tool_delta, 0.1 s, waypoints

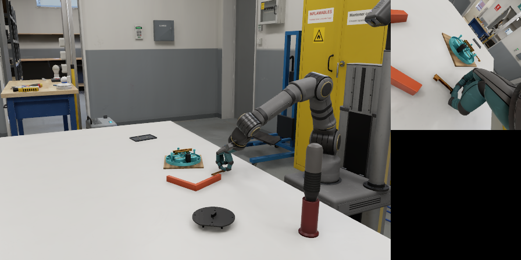R 100 444 1208, 1 100 0, -60 1 80, 0, tips 15 34 90, 16 44 91, 5 37 54. Base. Camera 448, 0 23 97, 100 1 0

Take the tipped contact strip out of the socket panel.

R499500503500500500501t500502499i500498499m500500501 B499499500
